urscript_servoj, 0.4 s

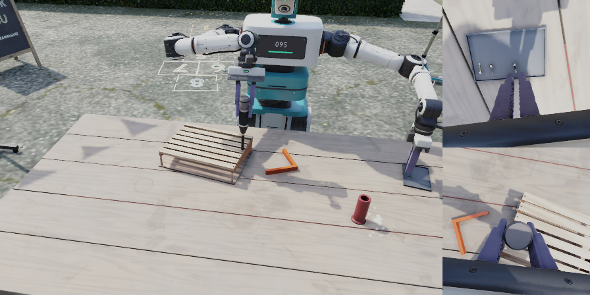R joints 97 35 -79 112 -99 97 -104, 477 -115 243, 35 0 -94, 0 -100 0, 36. L joints 57 73 -63 80 -98 84 87, 445 523 42, 1 0 -100, 99 -15 1, 9. Torso joints 319. Base. Camera 1634 -20 875, -82 -13 -56, -15 99 0
servoj([1.6927, 0.6027, -1.3723, 1.9613, -1.7294, 1.6995, -1.8157]) # right
rq_move(184) # right
servoj([0.9998, 1.2752, -1.0941, 1.4042, -1.7120, 1.4654, 1.5222]) # left
rq_move(236) # left
set_torso([0.319])
set_base([0.000, 0.000, 0.0000])

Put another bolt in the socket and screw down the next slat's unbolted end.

servoj([1.6689, 0.6021, -1.3533, 1.9638, -1.7440, 1.7104, -1.8178]) # right
rq_move(215) # right
servoj([0.9886, 1.2693, -1.0979, 1.3878, -1.7139, 1.4483, 1.4946]) # left
set_torso([0.317])
set_base([0.000, 0.000, 0.0001])
